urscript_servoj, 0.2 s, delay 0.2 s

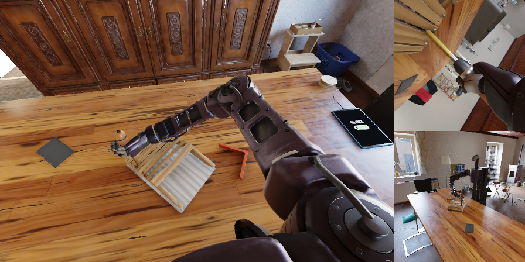R joints 78 21 -127 75 -137 -41 118, 524 88 185, 65 76 -9, -76 63 -17, 0, tips 15 59 95, 18 63 105, 4 35 102, -10 49 100, -20 75 91. Torso joints 736. Base. Head -24 53. Camera 118 -32 689, 55 -24 -80, -41 -91 0
servoj([1.3603, 0.3658, -2.2114, 1.3006, -2.3990, -0.7172, 2.0603])
rq_move(255)
set_thumb([0.015, 0.059, 0.095])
set_index([0.018, 0.063, 0.105])
set_middle([0.004, 0.035, 0.102])
set_ring([-0.010, 0.049, 0.100])
set_little([-0.020, 0.075, 0.091])
set_torso([0.736])
set_base([0.000, 0.000, 0.0000])
set_head([-0.4190, 0.9263])

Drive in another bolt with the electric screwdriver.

servoj([1.3592, 0.3714, -2.2102, 1.3062, -2.3990, -0.7166, 2.0546])
set_thumb([0.018, 0.077, 0.080])
set_index([0.017, 0.053, 0.104])
set_middle([0.004, 0.031, 0.100])
set_ring([-0.011, 0.050, 0.101])
set_little([-0.017, 0.076, 0.090])
set_base([0.000, 0.000, 0.0001])
